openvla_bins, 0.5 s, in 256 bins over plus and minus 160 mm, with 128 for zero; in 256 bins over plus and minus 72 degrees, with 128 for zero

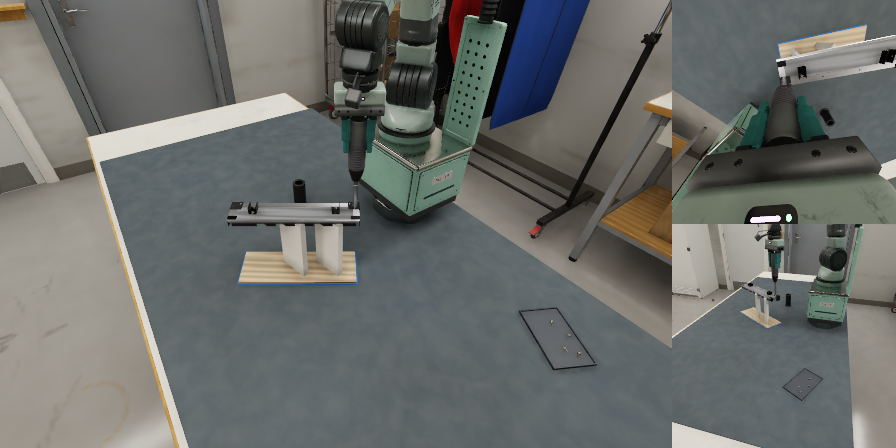R 45 -164 760, 0 76 65, -100 0 0, 37. Camera 1482, 0 -76 -65

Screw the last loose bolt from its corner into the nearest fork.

128 128 128 128 128 128 2
